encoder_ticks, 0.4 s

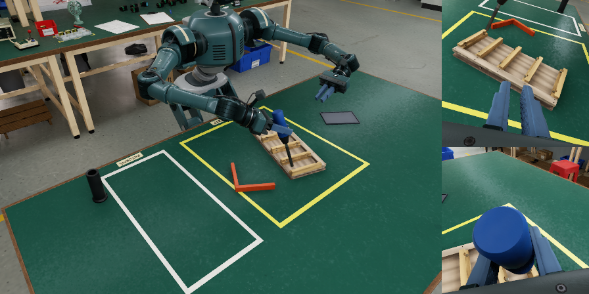R joints 86 52 -88 78 -40 33 -71, 652 -197 938, 56 74 -37, 83 -52 21, 35. L joints 71 45 -68 79 -47 60 -67, 557 107 908, 8 -90 -42, -100 -9 0, 14. Torso joints 267. Base. Camera 1223 -915 1535, -63 49 -60, 62 78 -1
3022,2642,1046,2930,1592,2424,1240,35,2854,2556,1275,2948,1508,2732,1280,14,267,0,0,2048

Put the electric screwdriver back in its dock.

3209,2722,905,2998,1476,2489,1563,1,2853,2557,1275,2949,1508,2732,1280,14,267,0,0,2048
